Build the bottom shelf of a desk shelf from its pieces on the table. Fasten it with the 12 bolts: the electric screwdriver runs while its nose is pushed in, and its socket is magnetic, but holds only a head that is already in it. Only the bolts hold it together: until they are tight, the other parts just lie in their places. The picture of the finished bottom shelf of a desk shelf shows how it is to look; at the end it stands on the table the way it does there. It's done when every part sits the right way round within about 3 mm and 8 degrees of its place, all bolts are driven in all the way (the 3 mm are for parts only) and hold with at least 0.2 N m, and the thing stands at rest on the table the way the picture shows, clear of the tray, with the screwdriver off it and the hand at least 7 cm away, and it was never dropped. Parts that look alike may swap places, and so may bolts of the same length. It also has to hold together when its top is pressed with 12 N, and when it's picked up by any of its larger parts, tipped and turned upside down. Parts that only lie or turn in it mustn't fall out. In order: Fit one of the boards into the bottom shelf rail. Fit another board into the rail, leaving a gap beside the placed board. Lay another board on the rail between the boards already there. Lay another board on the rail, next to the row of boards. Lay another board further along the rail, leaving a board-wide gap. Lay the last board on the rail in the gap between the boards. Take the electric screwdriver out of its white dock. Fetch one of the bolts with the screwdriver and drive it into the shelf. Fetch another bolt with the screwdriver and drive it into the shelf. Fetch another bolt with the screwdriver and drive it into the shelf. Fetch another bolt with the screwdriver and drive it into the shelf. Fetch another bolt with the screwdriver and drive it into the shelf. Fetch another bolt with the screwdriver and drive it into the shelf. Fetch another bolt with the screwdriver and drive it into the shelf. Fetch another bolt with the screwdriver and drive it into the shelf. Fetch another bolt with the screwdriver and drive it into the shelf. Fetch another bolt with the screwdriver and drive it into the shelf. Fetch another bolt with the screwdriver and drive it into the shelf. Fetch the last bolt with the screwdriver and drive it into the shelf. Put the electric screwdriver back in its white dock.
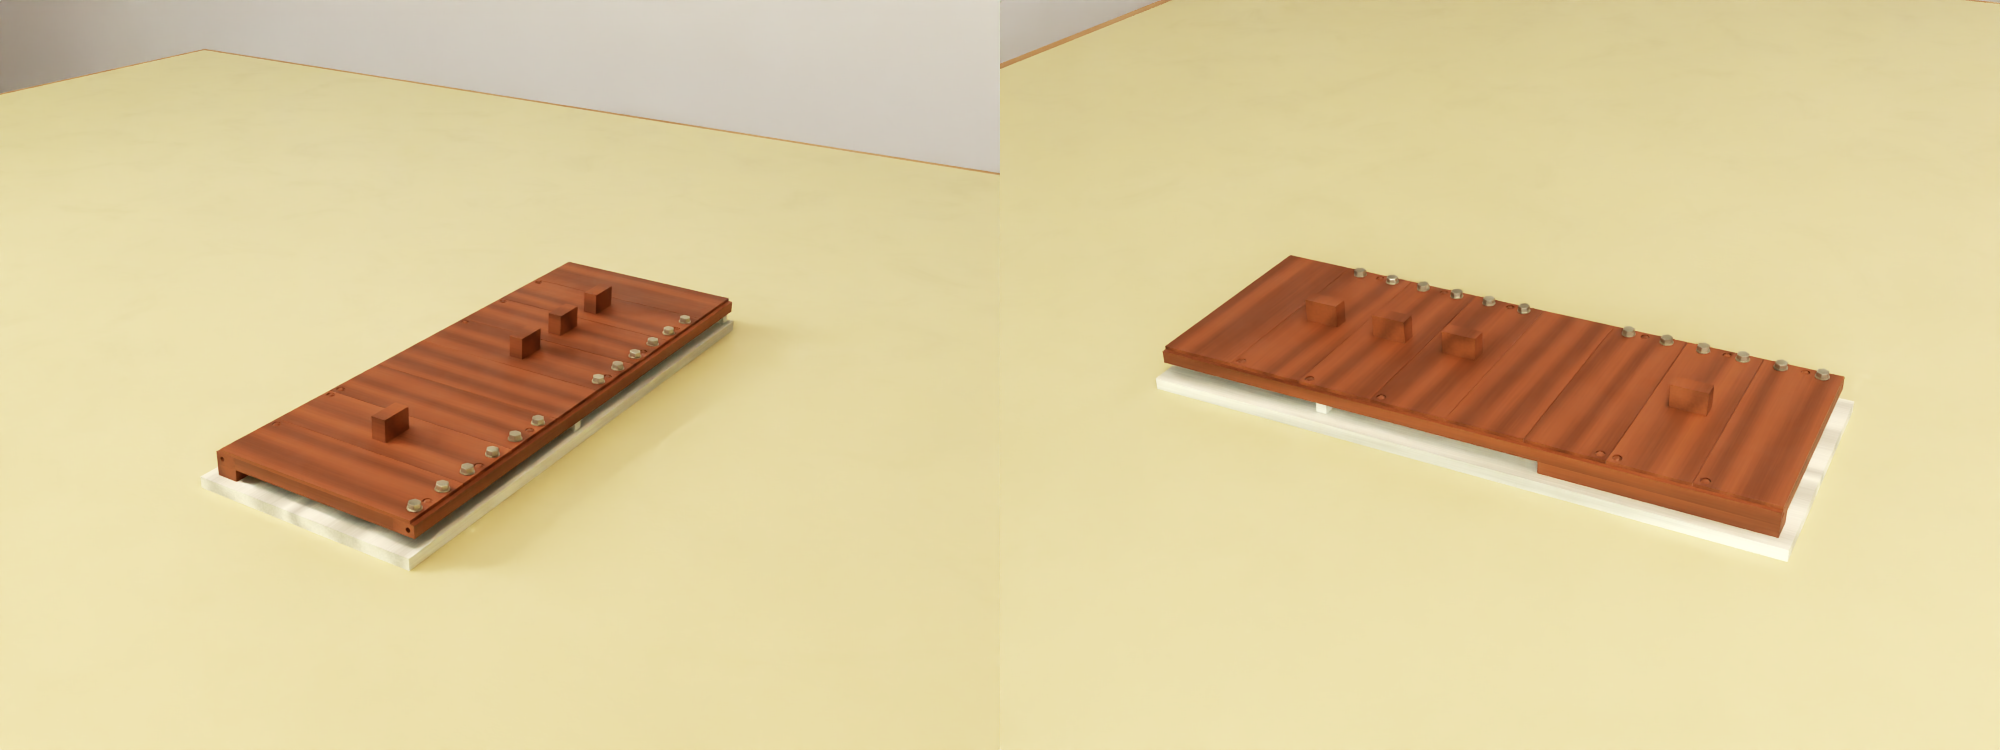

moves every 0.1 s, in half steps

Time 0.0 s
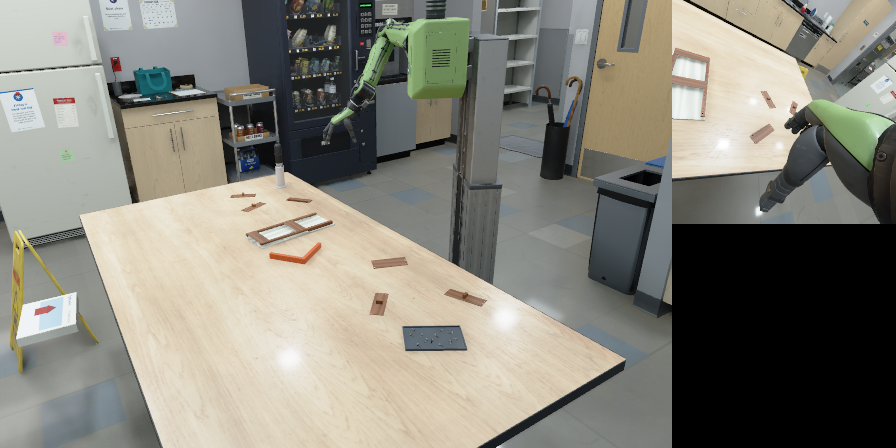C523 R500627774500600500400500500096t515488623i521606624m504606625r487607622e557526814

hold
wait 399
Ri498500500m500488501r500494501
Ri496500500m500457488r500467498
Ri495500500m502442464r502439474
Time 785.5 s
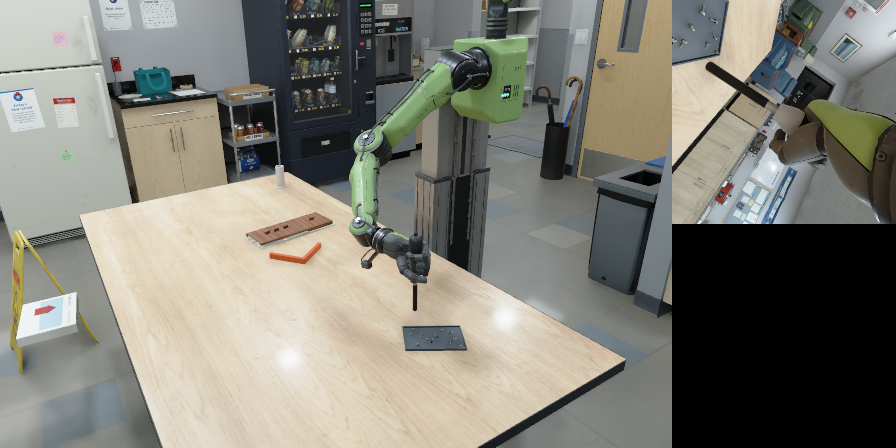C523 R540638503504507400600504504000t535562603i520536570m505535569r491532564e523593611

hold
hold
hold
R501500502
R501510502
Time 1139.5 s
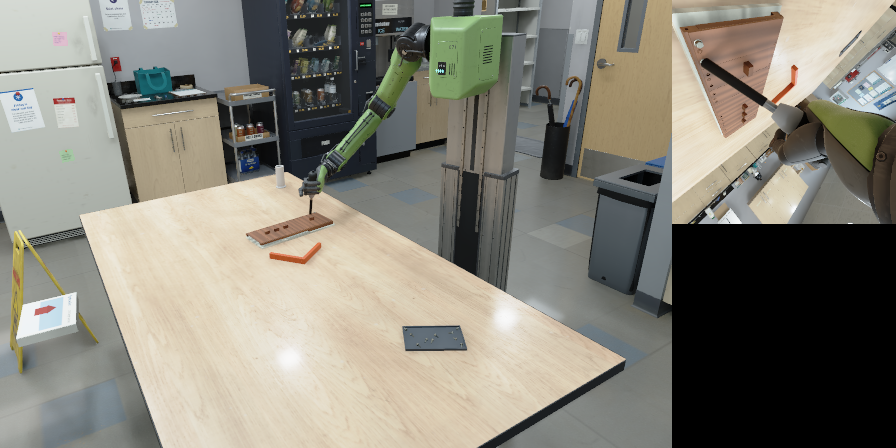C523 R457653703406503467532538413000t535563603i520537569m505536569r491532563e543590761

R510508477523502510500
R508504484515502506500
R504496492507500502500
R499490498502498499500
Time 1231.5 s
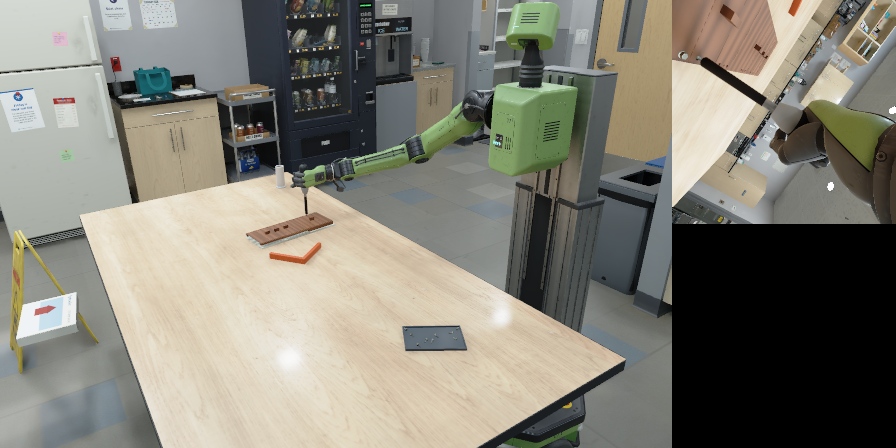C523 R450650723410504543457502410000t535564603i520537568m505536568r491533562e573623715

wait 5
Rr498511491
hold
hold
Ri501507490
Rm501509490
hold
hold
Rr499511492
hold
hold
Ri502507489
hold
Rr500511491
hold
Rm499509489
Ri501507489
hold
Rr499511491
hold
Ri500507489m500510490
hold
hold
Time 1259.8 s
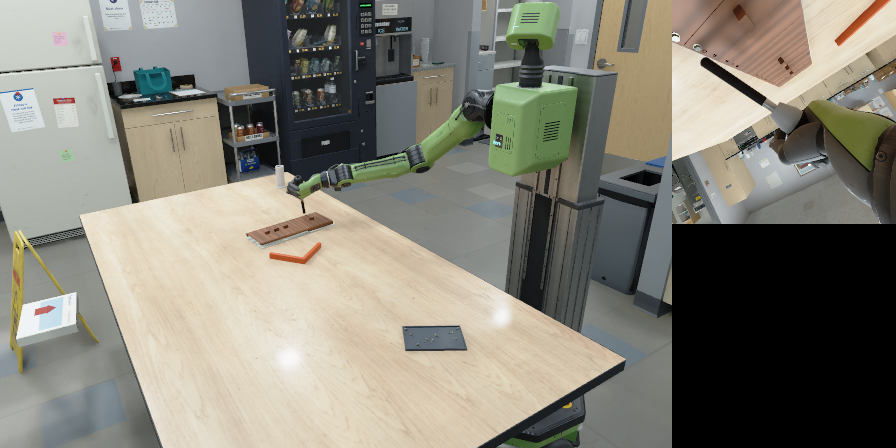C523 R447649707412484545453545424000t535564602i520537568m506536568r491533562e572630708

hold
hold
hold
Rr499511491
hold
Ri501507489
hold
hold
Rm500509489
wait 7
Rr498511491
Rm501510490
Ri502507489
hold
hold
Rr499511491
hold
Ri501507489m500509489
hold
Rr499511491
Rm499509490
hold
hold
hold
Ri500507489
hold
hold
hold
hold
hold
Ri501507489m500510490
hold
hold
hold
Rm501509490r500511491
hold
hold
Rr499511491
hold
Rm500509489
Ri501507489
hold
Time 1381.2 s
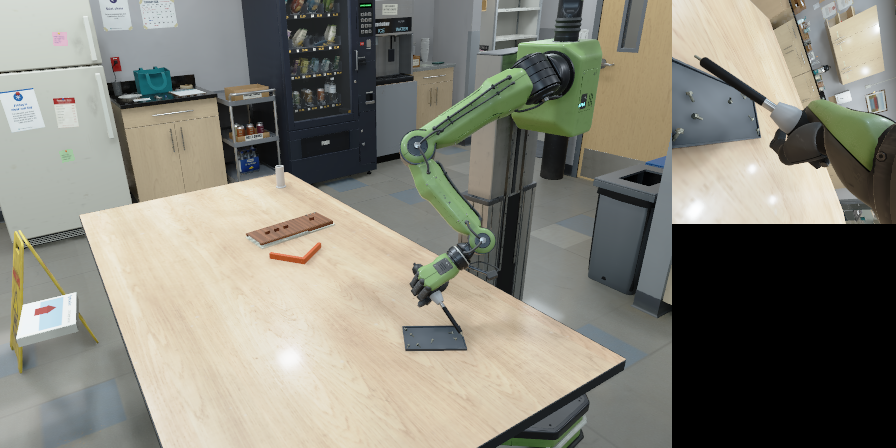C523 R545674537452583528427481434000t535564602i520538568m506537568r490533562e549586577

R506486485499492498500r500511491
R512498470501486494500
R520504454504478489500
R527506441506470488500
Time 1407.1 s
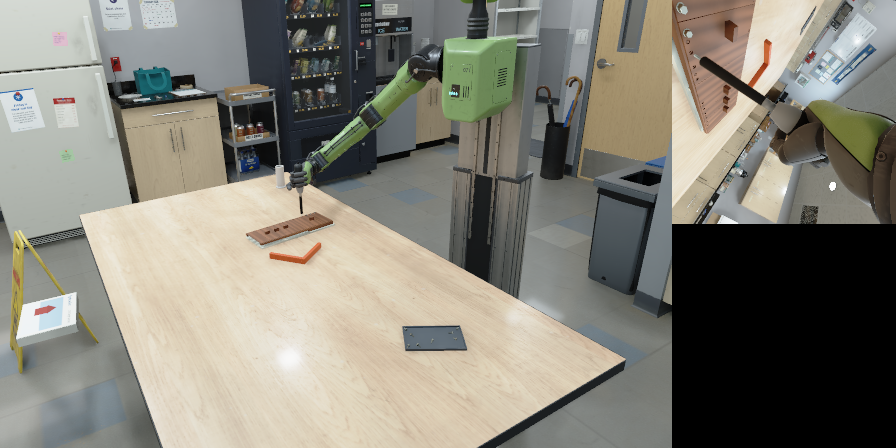C523 R445648706410504457543503410000t535564602i520538568m505537567r490533562e533597749

hold
hold
hold
hold
hold
Rr500511492
hold
hold
hold
Rm500509490
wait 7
Rr498510492
Ri501507490
R500502500
R501504502500502500500
R500504500
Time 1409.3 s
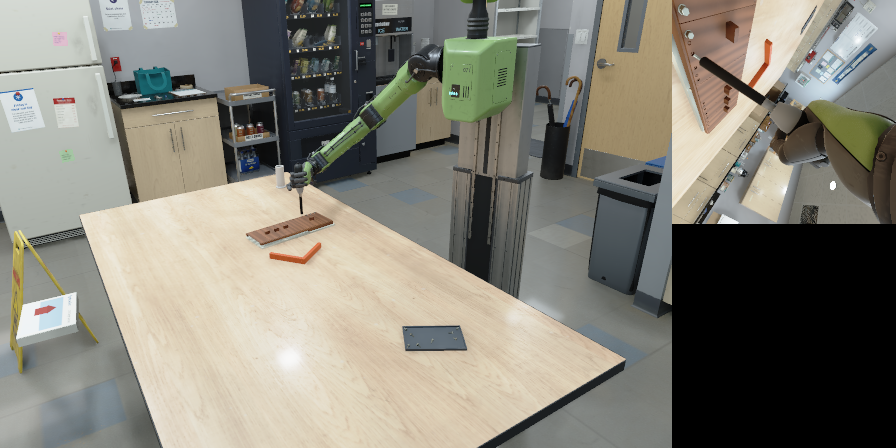C523 R445648707410504457543503410000t535564602i520538568m505537567r490533562e533597749

R500502500502502499500
Rr499511492
R502500499
R502500499
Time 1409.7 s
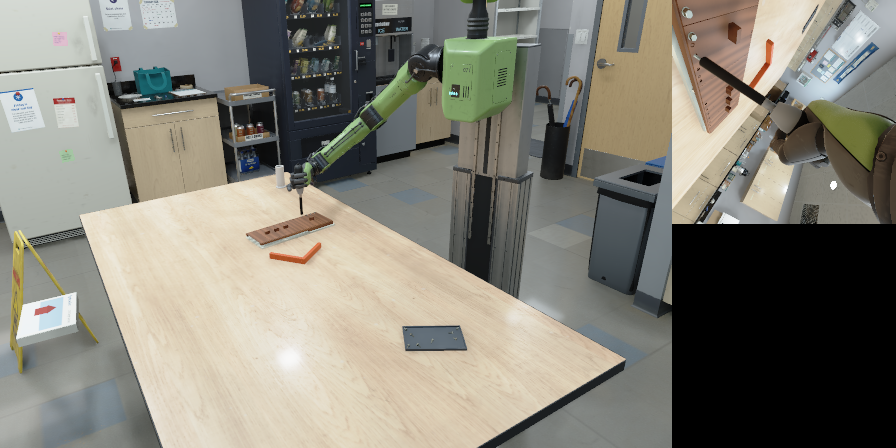C523 R445649707409504458542503409000t535564602i520538568m505537567r490533562e533597749

R503500500r500510492
R501500502
R500498503
R498498501
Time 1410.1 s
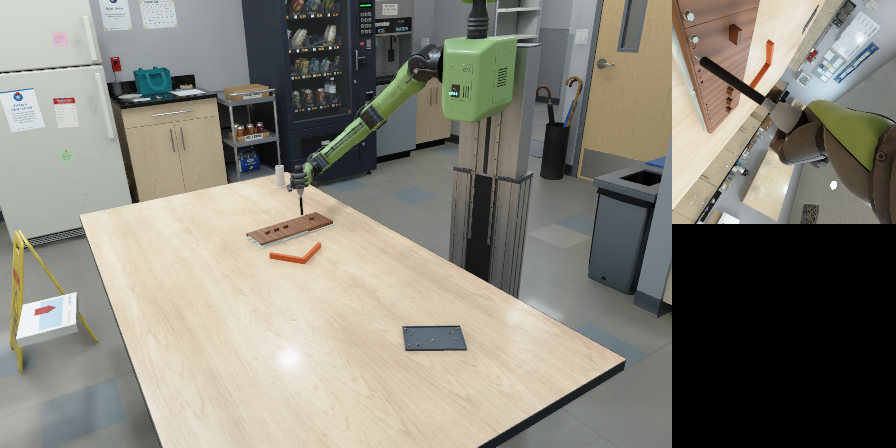C523 R445649707409504458542503409000t535564602i520538568m505537567r491533562e533597748

R497498500500502500500
R499500498
R502500499
Rm500509491
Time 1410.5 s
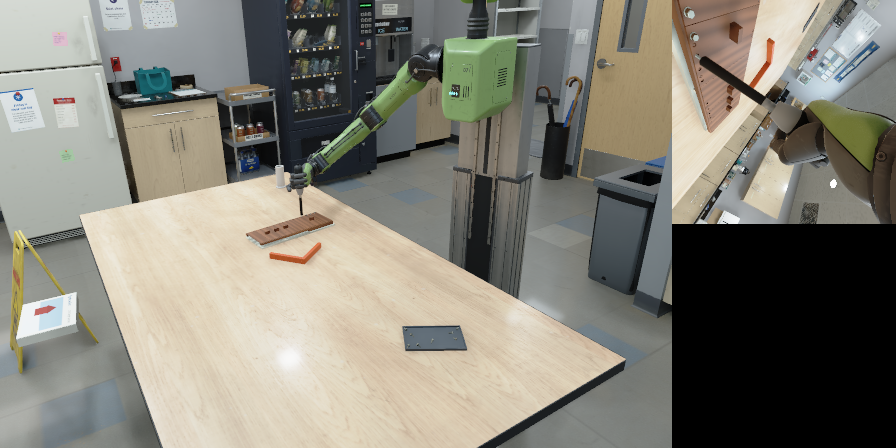C523 R444649707409504459541503409000t535564602i520538568m505537567r491533562e533598748

R502500499
hold
Rr499510492
hold
hold
hold
hold
hold
hold
hold
Rr498510492
hold
hold
hold
hold
hold
Rr499511492
hold
hold
hold
hold
Rr500511492
hold
hold
hold
hold
hold
hold
hold
Rr499510492
hold
hold
hold
Rr498510492
hold
hold
hold
hold
hold
hold
Rr500511492
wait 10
Rr498510492
hold
hold
hold
hold
hold
Rr499510492
hold
hold
Rr500510492
hold
hold
hold
hold
R500500500
R500502500
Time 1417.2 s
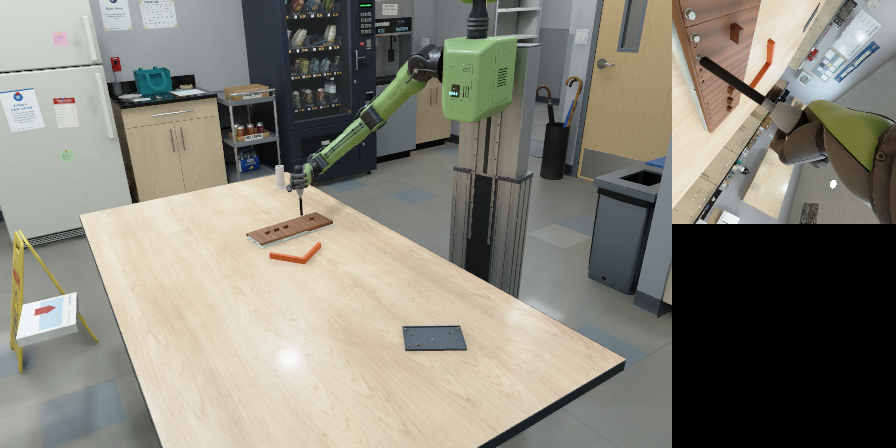C523 R444650707409504459541503409000t535564602i520538568m506537567r491533562e534598748

R500502500500502497500
R500502500
R503500498r499510492
R505500496
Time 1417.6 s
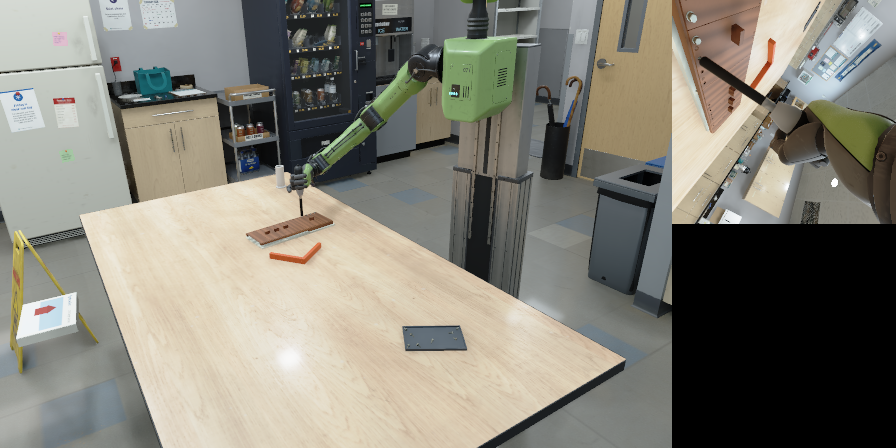C523 R444650707409505460540503409000t535564602i520538568m505537567r491533562e534598748

Ri501507491
hold
R498500501
R494500502500504500500
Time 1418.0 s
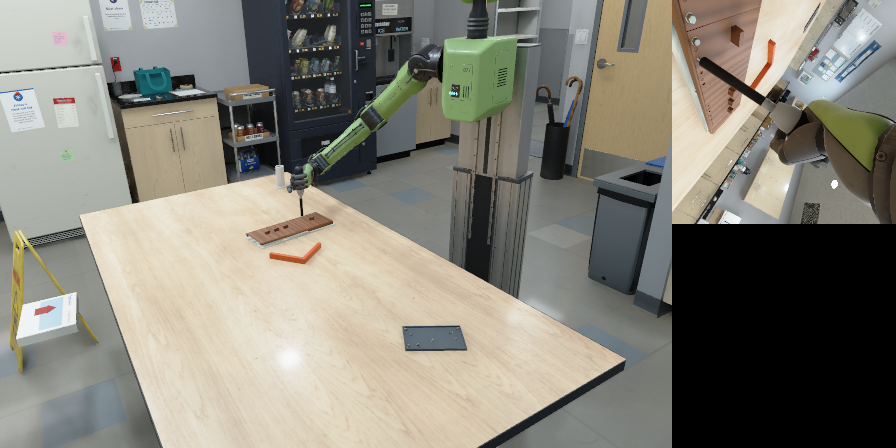C523 R445650707409505460541503409000t535564602i520538568m505537567r491533562e534598748

R493500501
R496500501
R502500503500500500500
R508500504500496500500
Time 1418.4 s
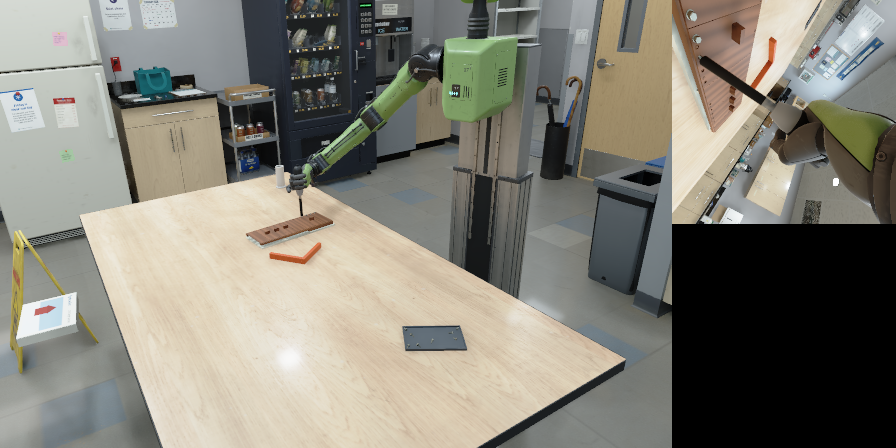C523 R444650707408505461540503408000t535564602i520538568m506537567r491533562e534598748

R510500503
hold
R499500496500502500500
R494502492500504500500i501506490
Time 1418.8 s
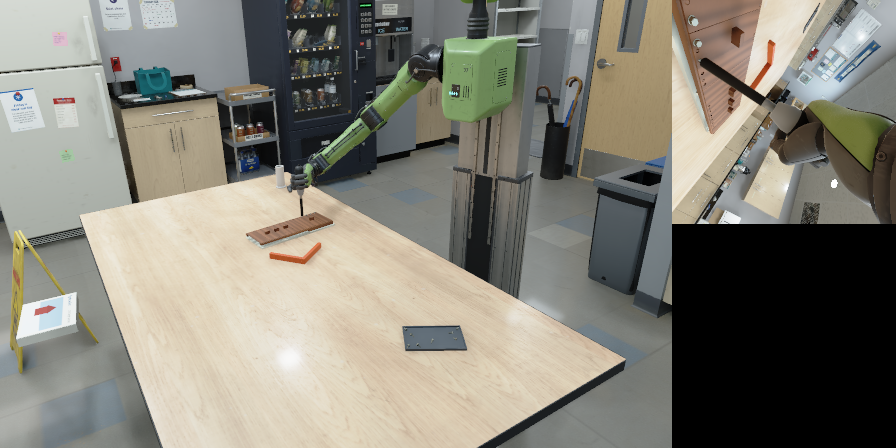C523 R445650707409504460541503409000t535564602i520538568m505537567r491533562e534598748

R494502492
hold
R500502500
R501500504
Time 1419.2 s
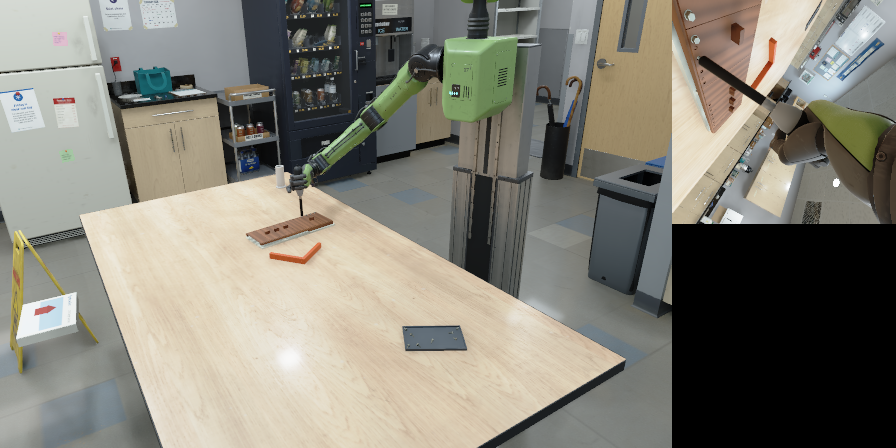C523 R444650706408505461540503408000t535564602i520538568m505537567r491533562e534598748

R501500504
hold
Rm500509490
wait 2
Rr498510492
hold
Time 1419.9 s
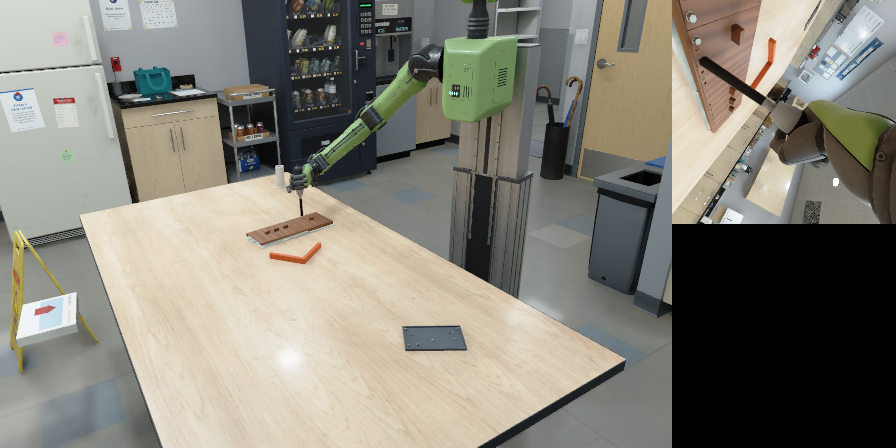C523 R444650707408505461540503408000t535564602i520538568m505537567r491533562e534598748

hold
hold
hold
Rr500510492
hold
hold
hold
hold
hold
hold
hold
hold
Rm500509491
hold
hold
Ri500507491r499510491
hold
hold
hold
hold
hold
hold
hold
Ri501507490r499510492
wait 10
Ri502507490
hold
hold
hold
hold
Ri501507490
hold
hold
hold
hold
Ri500507490
hold
hold
hold
hold
hold
hold
hold
hold
Ri501507490r500511492
hold
hold
hold
hold
hold
Rr499510492
hold
hold
hold
hold
hold
Rr499510492
Ri502506490
hold
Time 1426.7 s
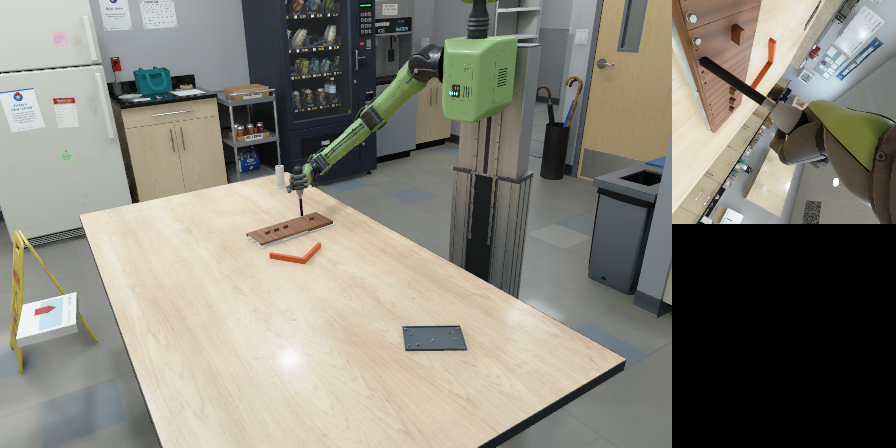C523 R444650707408505461540503408000t535564602i520538568m506537567r491533562e534598748

hold
hold
Ri501507490
hold
hold
Rm499509490
Ri500507490
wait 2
R503502500
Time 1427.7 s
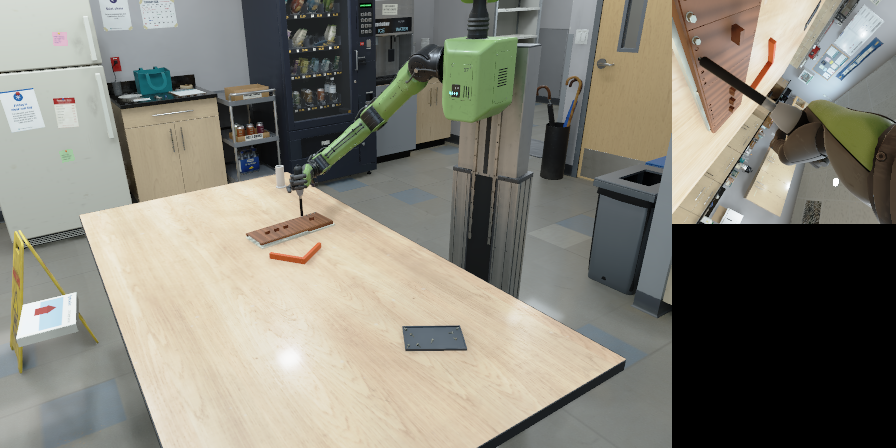C523 R444650707408505461540503408000t535564602i520538568m505537567r491533562e534598748

R501506502r499510492
R500508500500502500500m500509491
R500508500500502500500
hold
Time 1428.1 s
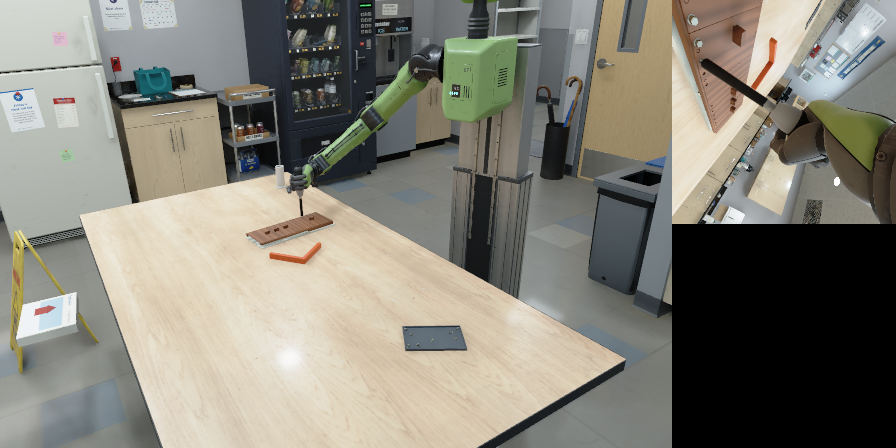C523 R444651707408506462539503408000t535564602i520538568m505537567r491533562e534599747

R501506502500502503500m501509490
Ri501507490
hold
hold
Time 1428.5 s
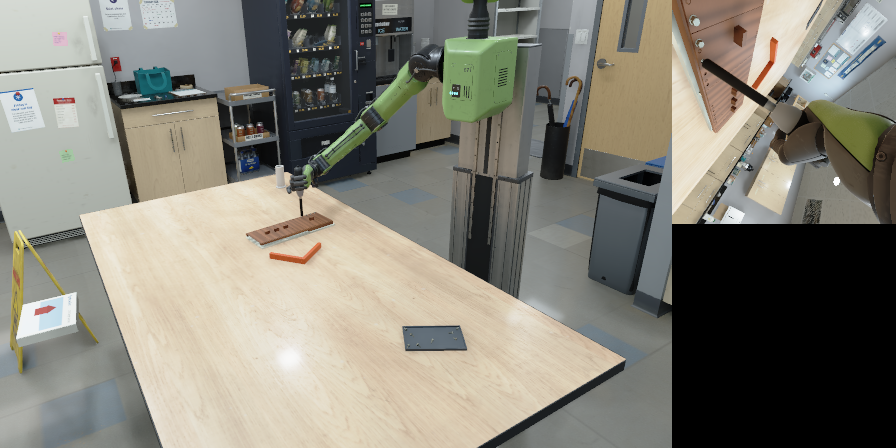C523 R444651707408505462538503408000t535564602i520538568m506537567r491533562e534599747

hold
hold
hold
R501506502i502507490
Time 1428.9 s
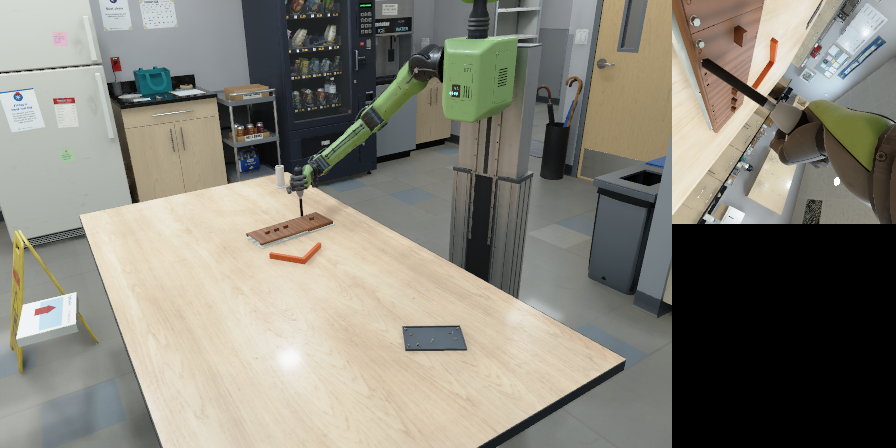C523 R444651707408505462538503408000t535564602i520538568m506537567r491533562e534599747

hold
Rm500509491
hold
hold
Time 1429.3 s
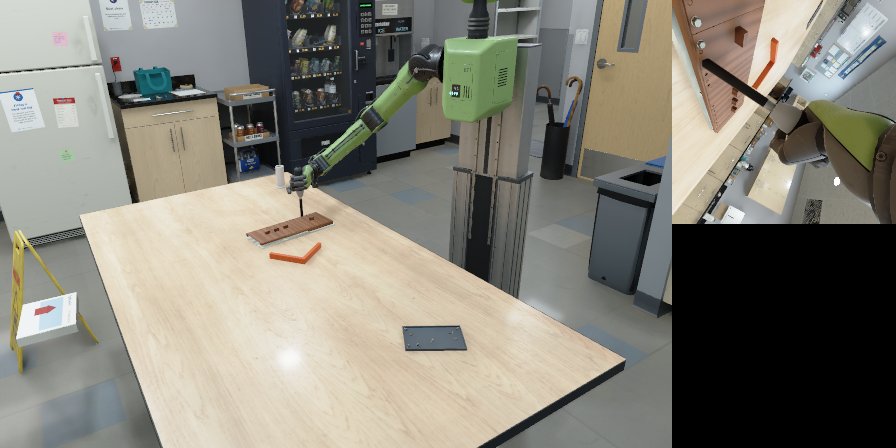C523 R444652707408505462538503408000t535564602i520538568m506537567r491533562e534599747

R500506500498502501500
Ri501507490
hold
hold
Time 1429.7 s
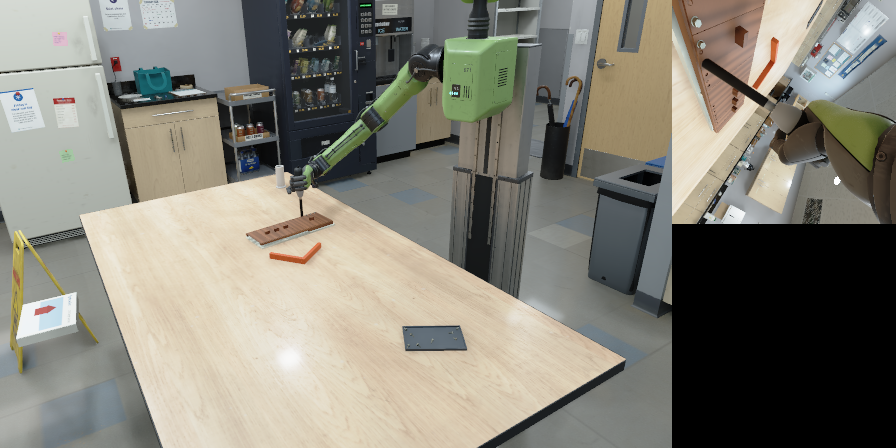C523 R444652707407505462538503407000t535564602i520538568m506537567r491533562e534599747

hold
R501506502
hold
Ri500507490
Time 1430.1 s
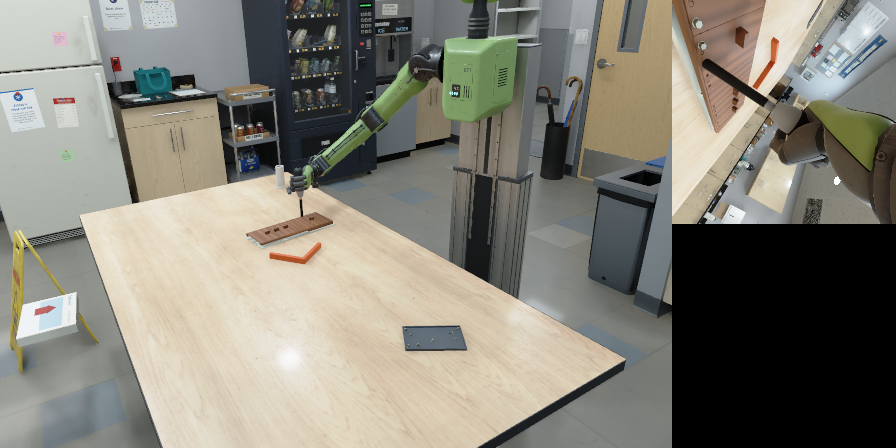C523 R444652707407505462538503407000t535564602i520538568m506537567r491533562e534599747

hold
hold
hold
hold
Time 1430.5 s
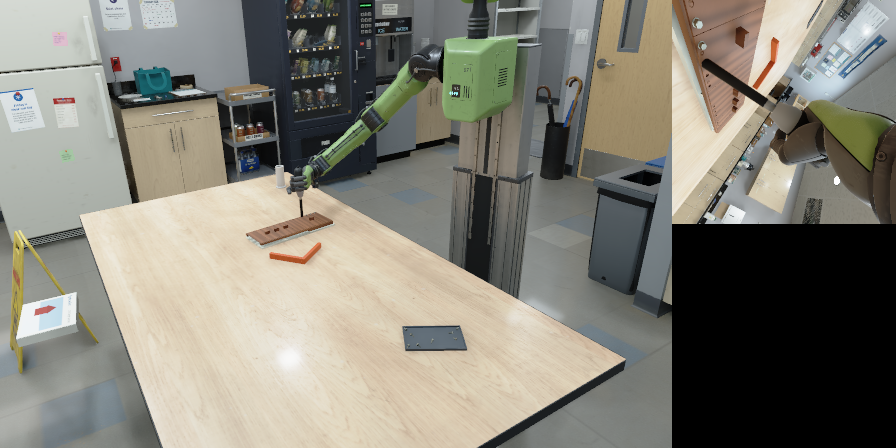C523 R444652707407505462538503407000t535564602i520538568m506537567r491533562e534599747

hold
R500506500
Ri501507490r499510491
hold
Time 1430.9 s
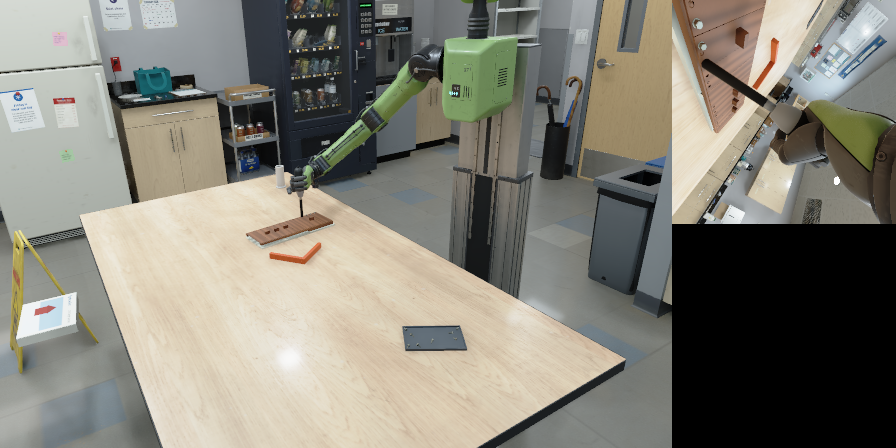C523 R444652707408505462538503407000t535564602i520538568m506537568r490533562e534599747

R498506501
hold
R498506501498502501500
Rm499509490
Ri502506490
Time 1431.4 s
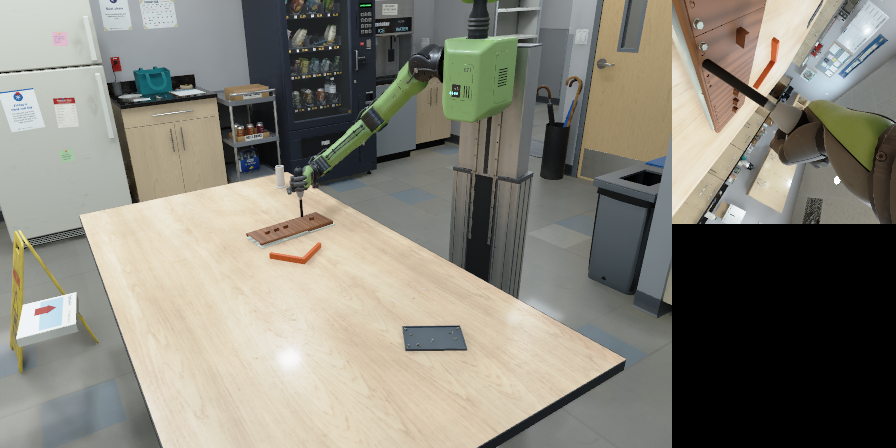C523 R444652707407505463537503407000t535564602i520538568m505537568r490533562e534600747

hold
hold
Rm500509490
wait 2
Rm501509490
Rr500510492
Ri501507490
hold
R501502502
R501500502498498501500
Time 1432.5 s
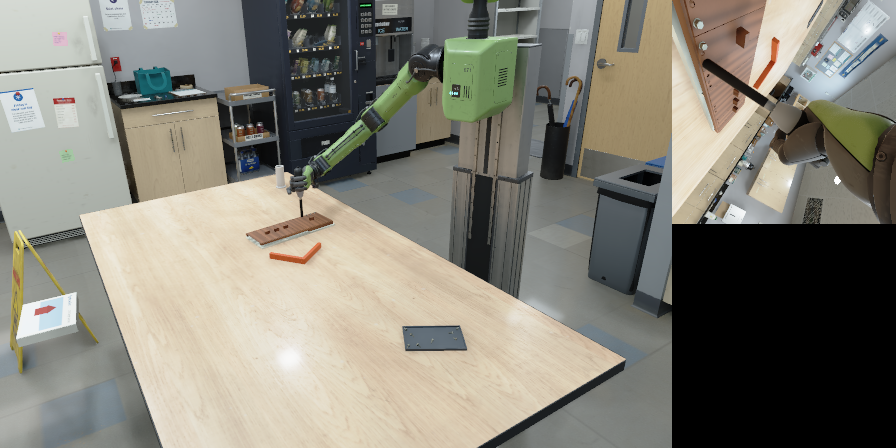C523 R444652707407505463537503407000t535564602i520538568m506537567r491533562e534599747

R503498500
R502498499498498501500i500506490
R504498492505498504500m500509490
R506500482515498506500
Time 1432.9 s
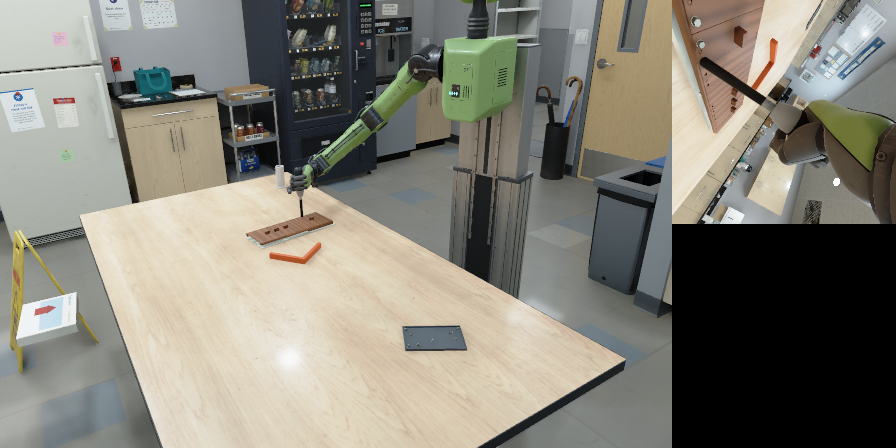C523 R444651707408505461539504408000t535564602i520538568m506537567r491533562e534599748

R509502473521498507500
R511504469526498508500
R510506467527500509500
R509508470526500508500r499510492
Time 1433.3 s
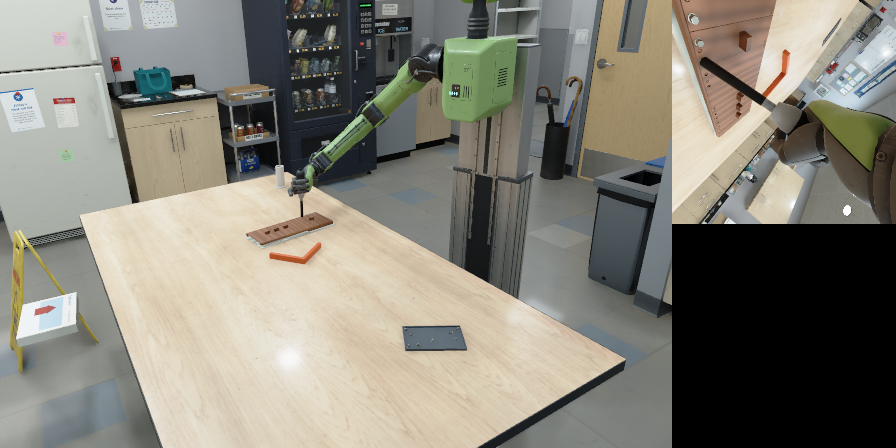C523 R446652700408507461539523411000t535564602i520538568m506537567r491533562e536595753

R508508471526502508500
R508508471527504509500
R508510471526506510500
R509510475523506510500
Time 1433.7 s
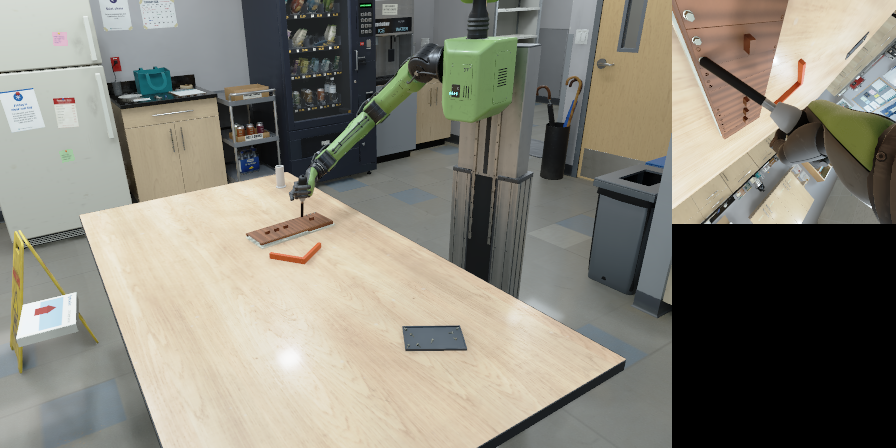C523 R448654694406508466535542416000t535564602i520538568m506537567r491533562e537593755

R506504485516504508500i501507490
R502496493507500502500m499509490
R498490497
R492486499
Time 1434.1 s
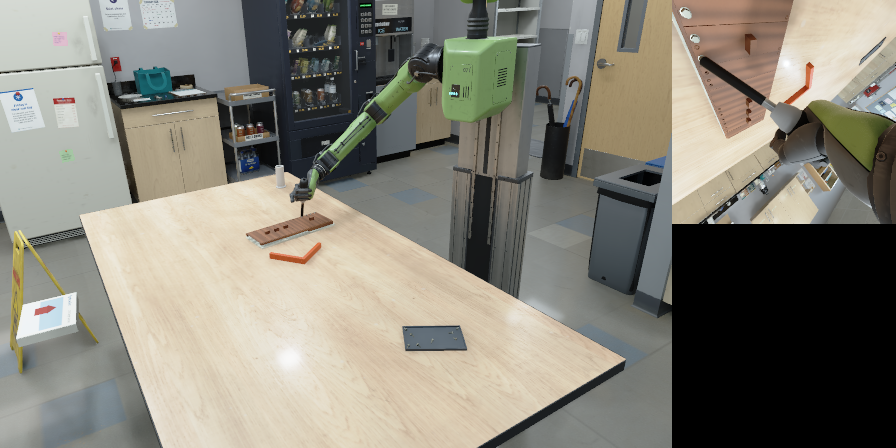C523 R448654692406508468532549419000t535564602i520538568m505537567r491533562e538593755

R492486499
hold
Rm500509490
hold
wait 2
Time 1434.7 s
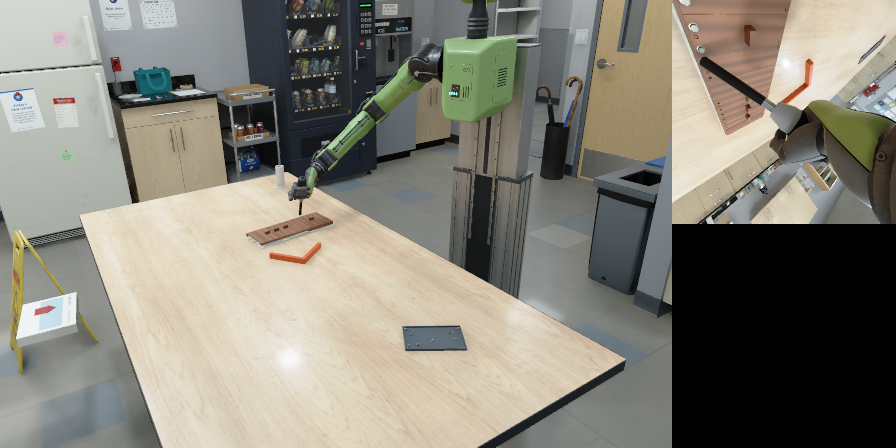C523 R447653692406507467532549419000t535564602i520538568m506537567r490533562e537592755

hold
hold
hold
hold
Rr498510492
Rm501509490
Ri502506490
hold
Rr499510492
hold
Ri501507490
Rm500509491
Rr499510492
hold
Ri500507490
Rm499509490
hold
Rr500510492
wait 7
Ri501507490m500509491
Rr499510492
hold
hold
hold
hold
Rm501509490
hold
hold
hold
hold
Rm500509490
hold
Rr498510492
Ri502507490
Rm499509490
hold
hold
Ri501507490
Rr499510492
hold
hold
Rr500510492
hold
Ri500507490m500509491
hold
hold
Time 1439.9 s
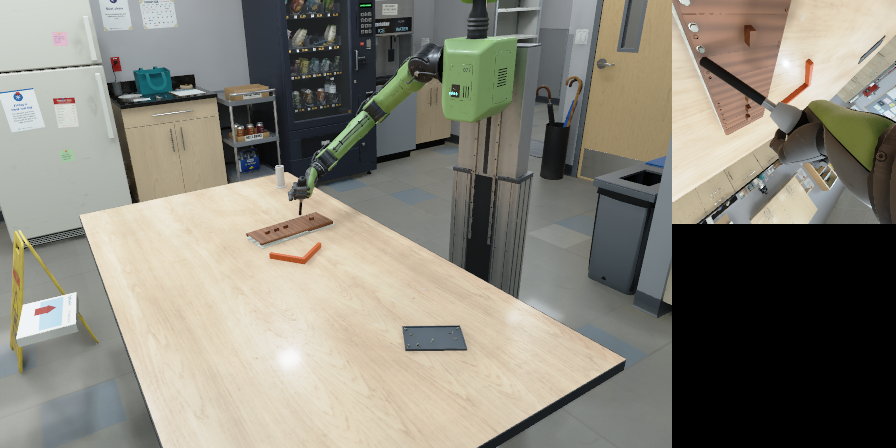C523 R447653692406507467532549419000t535564602i520538568m506537567r491533562e537592755

hold
hold
hold
hold
hold
Ri501507490m501509490
hold
hold
hold
Rr499510491
Rm500509490
hold
hold
Rr498510492
Rm499509491
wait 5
Rr500510492
hold
hold
Rm500509490
hold
hold
Ri502507490
hold
hold
hold
hold
Ri501507491m501509491
hold
hold
Ri500507490
Rm500509490
hold
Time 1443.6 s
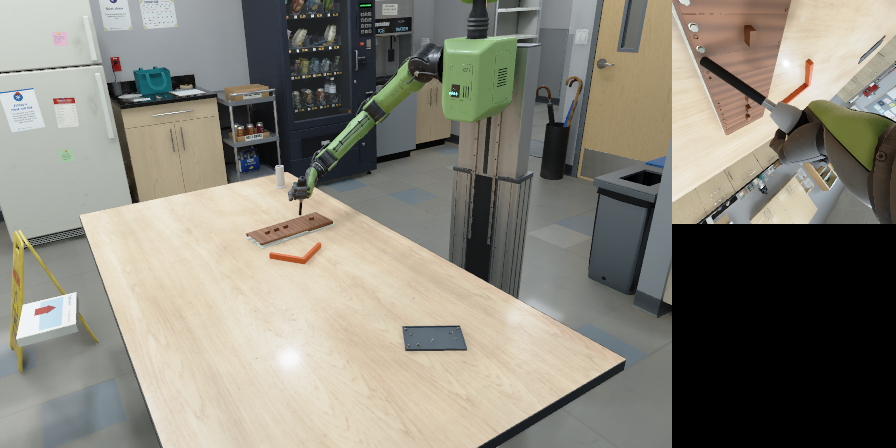C523 R447653692406507467532549419000t535564602i520538568m506537567r491533562e537592755

Rm499509490r498510492
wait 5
Rr500510492
hold
hold
Ri501506490
hold
hold
hold
hold
Rm501509490
hold
hold
Rm500509490
hold
hold
Rr499510492
hold
hold
hold
Rm499509490
hold
hold
hold
Rr498510492
hold
Rm500509490
R501496502500498500500
R500492503504494505500
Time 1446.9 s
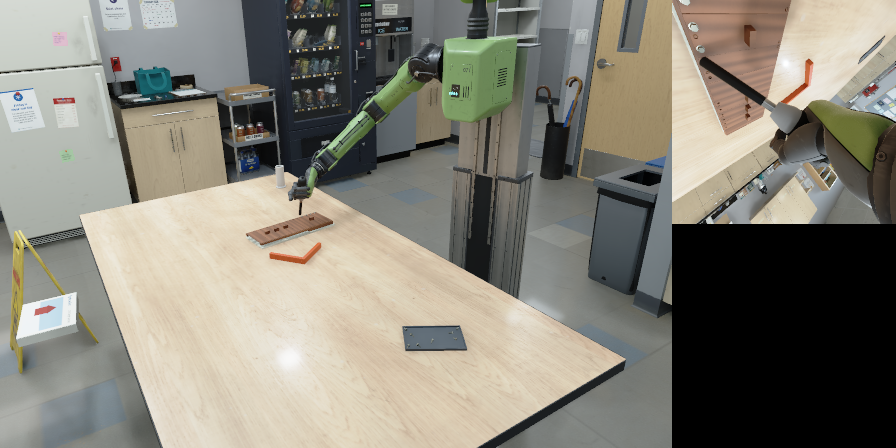C523 R447653692406507467532549419000t535564602i520538568m505537567r490533562e537592755

R496484505506488511500r499510492
R493476508506482518500
R490472510507480522500r500510492
R490470510507480525500
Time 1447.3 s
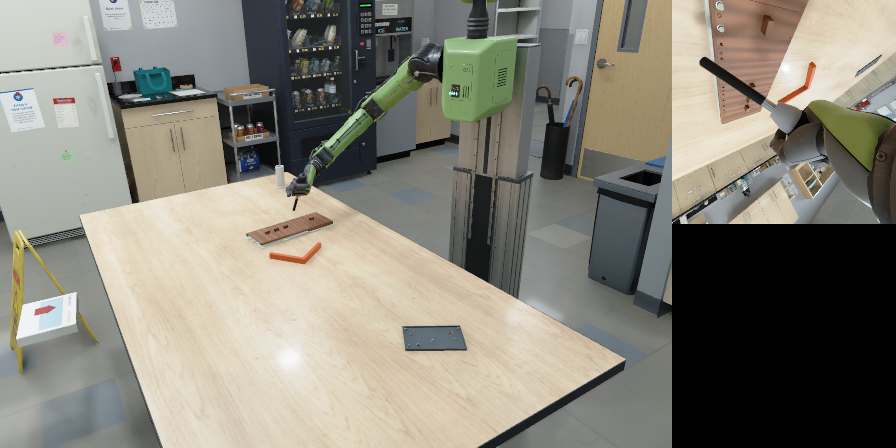C523 R446648693410497457534557425000t535564602i520538568m505537567r490533562e535590756

R493468511507478525500
R493466511507478525500
R493464511505480526500
R494464512505480526500
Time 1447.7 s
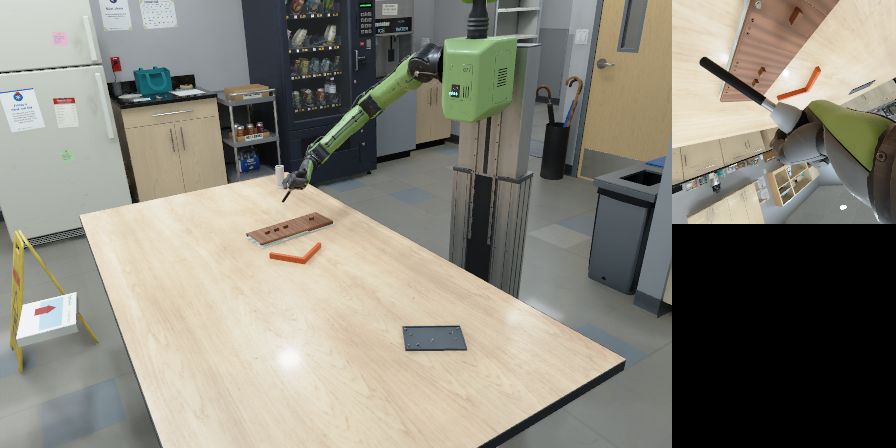C523 R445642695418485445534565432000t535564602i520538568m505537567r491533562e532587756

R495464514505482526500m501509490
R495464514505482529500
R496462511504484528500
R497468510504486522500i501506490
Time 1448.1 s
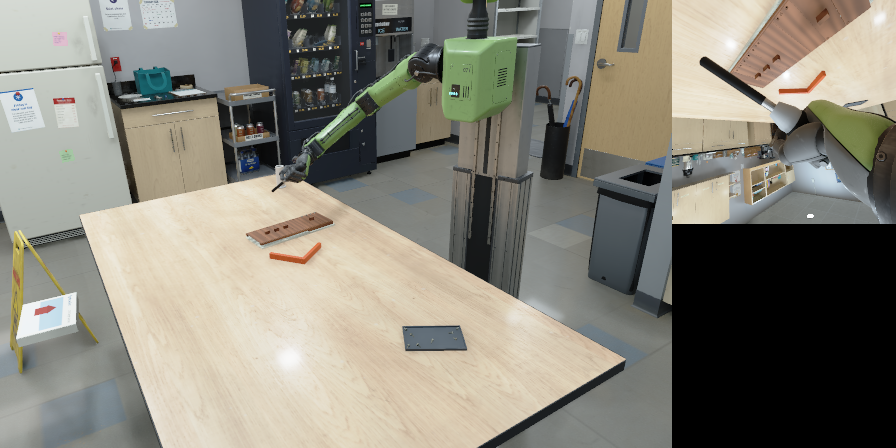C523 R444633698433470432528574439000t535564602i520538568m506537567r491533562e529584756

R498476507502490516500m500509490
R500488503
hold
hold
hold
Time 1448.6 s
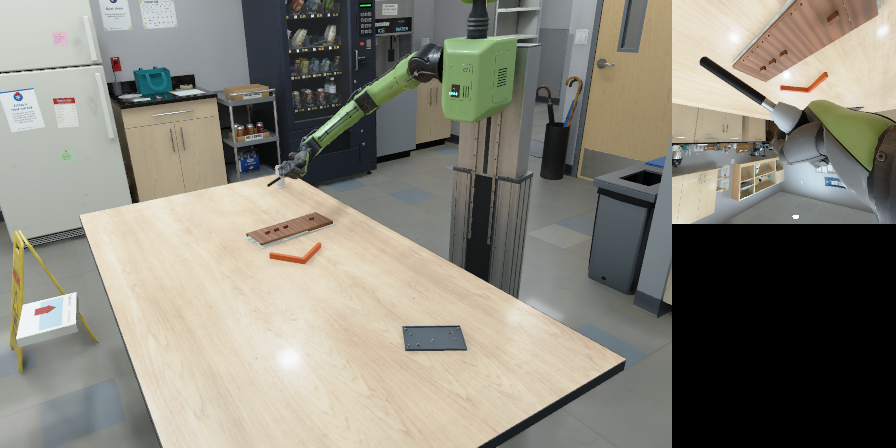C523 R444630698438466429525577441000t535564602i520538568m506537567r491533562e528583756

R502498499503500500500m499509490
hold
hold
B500500502
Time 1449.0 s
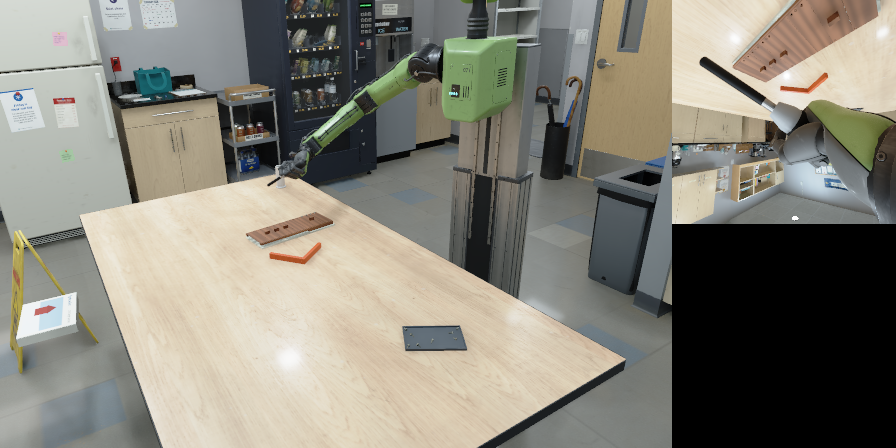C523 R444630698438466429525577442000t535564602i520538568m505537567r491533562e528583756

R502496493r499510492 B500500508
R502494480500498500500 B500500516
R505490468 B500500525
R506488459502498499500 B500500533
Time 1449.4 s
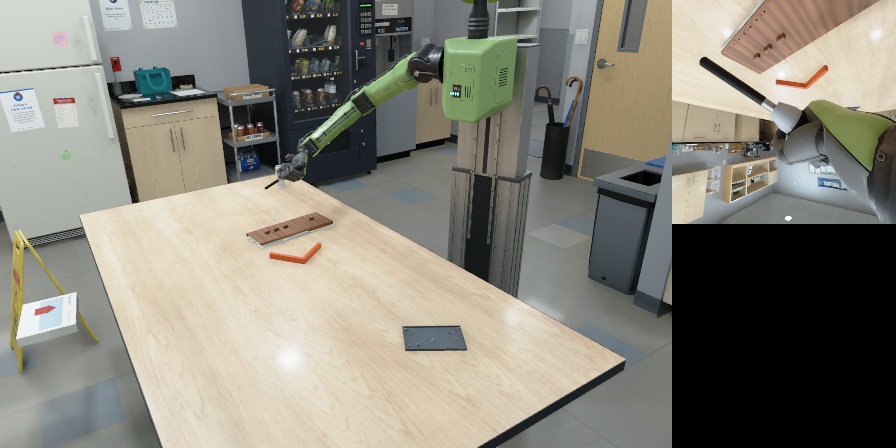C523 R445628685443466425528577443000t535564602i520538568m505537567r491533562e525583752

R511486459502496499500 B500500541
R513488462 B500500548
R513486465503496500500 B500500554
R513486467503496500500m500509490 B500500560
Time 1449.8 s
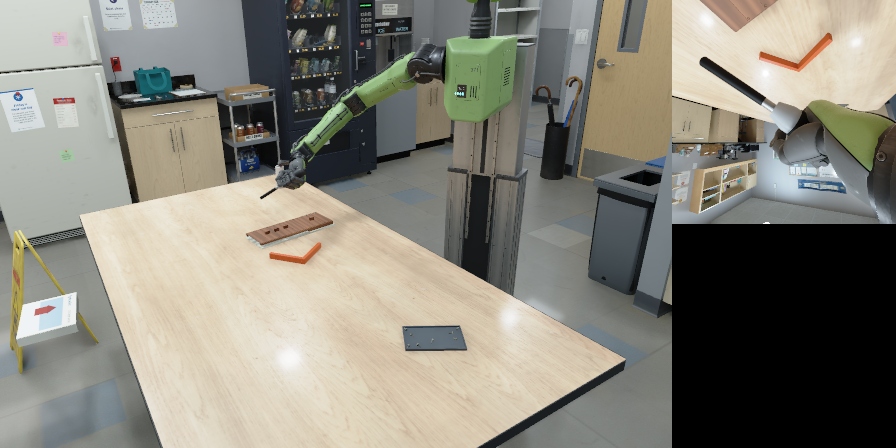C523 R448626657454466418536577448000t535564602i520538568m505537567r491533562e515581740

R514488472 B500500566
R514488476502496499500 B500500571
R517488479 B500500575
R516490482502496499500 B500500579
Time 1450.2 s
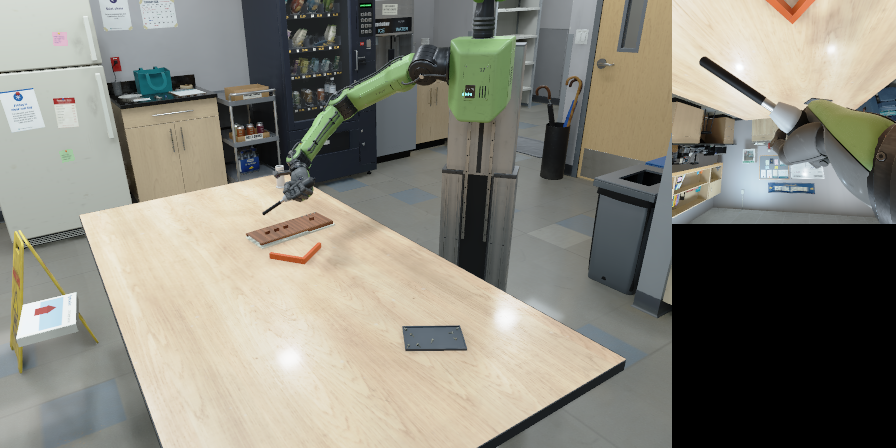C523 R462624614477466409548577459000t535564602i520538568m505537567r491533562e504580718

R515492486 B500500582
R511492489501498502500r498510492 B500500585
R511494491 B500500586
R508496494m501509491 B500500587
